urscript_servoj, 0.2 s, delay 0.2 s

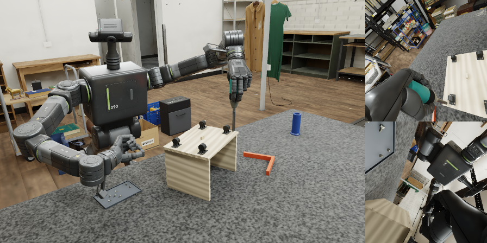R joints 82 41 -80 66 -13 93 -2, 516 -105 166, 15 99 -7, -99 16 4, 1, tips 18 35 106, 18 59 108, 6 43 74, -10 40 66, -21 39 60. L joints 122 43 -90 74 101 -73 3, 621 228 308, -1 -1 -100, -87 50 0, 29, tips 14 -21 124, 24 -64 126, 7 -65 125, -10 -43 56, -22 -42 51. Torso joints 186. Base. Camera 1336 -492 600, -77 53 -35, 57 82 -4
servoj([1.4395, 0.7078, -1.3931, 1.1529, -0.2309, 1.6249, -0.0329]) # right
rq_move(252) # right
set_thumb([0.018, 0.035, 0.106]) # right
set_index([0.018, 0.059, 0.108]) # right
set_middle([0.006, 0.043, 0.074]) # right
set_ring([-0.010, 0.040, 0.066]) # right
set_little([-0.021, 0.039, 0.060]) # right
servoj([2.1376, 0.7511, -1.5748, 1.2932, 1.7563, -1.2669, 0.0568]) # left
rq_move(178) # left
set_thumb([0.014, -0.021, 0.124]) # left
set_index([0.024, -0.064, 0.126]) # left
set_middle([0.007, -0.065, 0.125]) # left
set_ring([-0.010, -0.043, 0.056]) # left
set_little([-0.022, -0.042, 0.051]) # left
set_torso([0.186])
set_base([0.000, 0.000, 0.0000])

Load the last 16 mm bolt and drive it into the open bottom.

set_index([0.018, 0.060, 0.108]) # right
set_little([-0.022, 0.040, 0.059]) # right
servoj([2.1671, 0.7209, -1.5532, 1.2211, 1.7726, -1.3207, 0.0239]) # left
rq_move(218) # left
set_thumb([0.016, -0.048, 0.116]) # left
set_index([0.022, -0.050, 0.121]) # left
set_middle([0.006, -0.052, 0.120]) # left
set_little([-0.022, -0.041, 0.051]) # left
set_base([0.000, 0.000, -0.0004])
